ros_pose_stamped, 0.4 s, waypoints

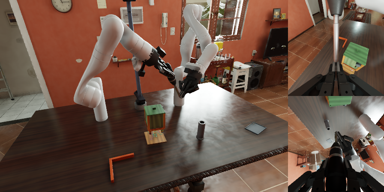R 500 31 453, -12 75 -65, -96 9 28, 36. L 451 138 299, 34 -72 -60, -91 -42 0, 2. Camera 1140 -254 665, -87 22 -43, 27 96 -5
right_pose: {position: {x: 0.5001, y: 0.0312, z: 0.4531}, orientation: {x: -0.570, y: 0.707, z: 0.364, w: 0.207}}
right_gripper: {position: 0.0359}
left_pose: {position: {x: 0.4512, y: 0.1384, z: 0.2988}, orientation: {x: 0.755, y: -0.480, z: 0.376, w: 0.241}}
left_gripper: {position: 0.0017}

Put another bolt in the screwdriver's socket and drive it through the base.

right_pose: {position: {x: 0.5001, y: 0.0317, z: 0.4534}, orientation: {x: -0.569, y: 0.707, z: 0.365, w: 0.209}}
right_gripper: {position: 0.0000}
left_pose: {position: {x: 0.4513, y: 0.1382, z: 0.2986}, orientation: {x: 0.754, y: -0.480, z: 0.379, w: 0.241}}
left_gripper: {position: 0.0128}
